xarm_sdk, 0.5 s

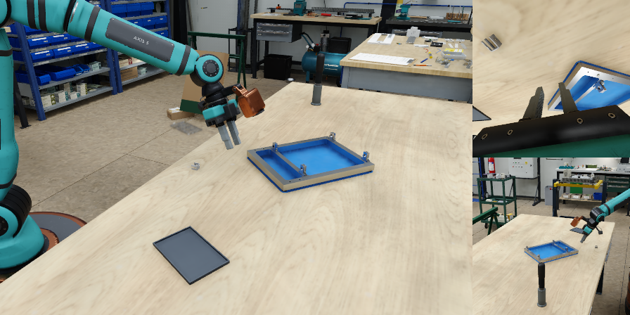R 694 311 76, 41 -12 -91, 27 96 0, 30. Base. Camera 1029 -622 518, -29 85 -44, 94 33 0
arm.set_servo_cartesian([694.0, 310.6, 76.5, -179.7, 25.1, 164.6])
arm.set_gripper_position(232)
base.move(0.0, 0.0, 0.0)

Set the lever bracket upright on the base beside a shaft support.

arm.set_servo_cartesian([608.0, 268.2, 61.5, -179.7, 48.1, 172.8])
base.move(0.0, -0.1, 0.0)
